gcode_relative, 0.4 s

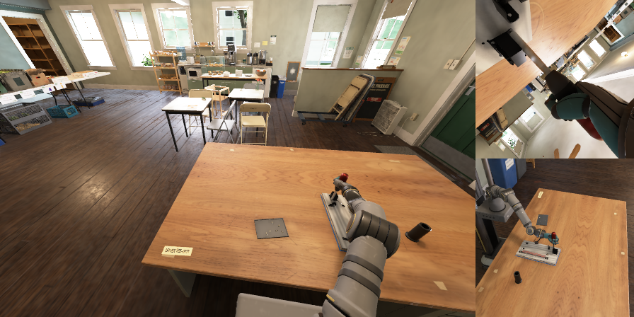R 705 -309 150, 77 -64 -7, 63 77 -9, 0, tips 31 55 85, 16 30 60, 4 29 60. Base. Camera 27 169 732, 80 11 -59, 13 -99 0

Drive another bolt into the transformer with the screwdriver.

G91 G1 X-0.3 Y1.1 Z-6.8
M100 (thumb) 0.1 1.3 -0.3
